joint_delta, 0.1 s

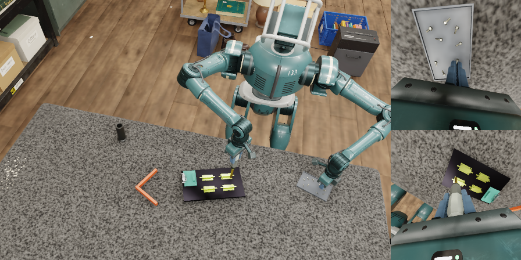R joints 112 27 -114 95 -71 76 5, 474 -107 191, 0 1 -100, 83 -56 0, 27. L joints 75 66 -98 107 -103 71 -82, 407 320 15, 0 0 -100, -80 60 0, 2. Torso joints 350. Base. Camera 1270 -137 1359, -61 -12 -79, -23 97 3

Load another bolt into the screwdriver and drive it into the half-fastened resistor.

R494497496498494496501473 L499499499498500499499501
